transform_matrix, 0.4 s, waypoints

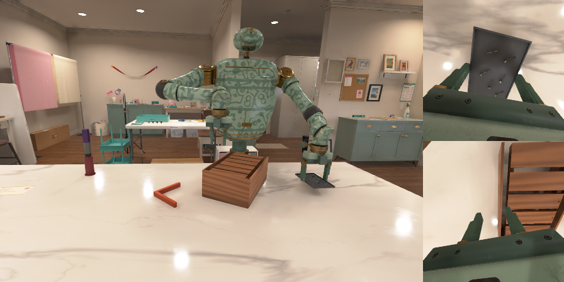R 400 -200 187, 0 0 -100, 34 94 0, 48. L 532 213 56, -1 0 -100, -2 100 0, 96. Base. Camera 1358 -336 417, -97 11 -23, 10 99 2
right matrix: -0.940 0.340 0.000 0.400 0.340 0.940 -0.001 -0.200 0.000 -0.001 -1.000 0.187; gripper: 0.048
left matrix: -1.000 -0.025 -0.006 0.532 -0.025 1.000 -0.003 0.213 0.006 -0.003 -1.000 0.056; gripper: 0.096
base: 0.000 0.000 0.000

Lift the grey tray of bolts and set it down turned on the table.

right matrix: -0.940 0.340 0.001 0.399 0.340 0.940 0.000 -0.201 -0.001 0.000 -1.000 0.187
left matrix: -0.879 -0.477 -0.002 0.467 -0.477 0.879 -0.005 0.217 0.004 -0.003 -1.000 0.063; gripper: 0.086
base: 0.000 0.000 0.001
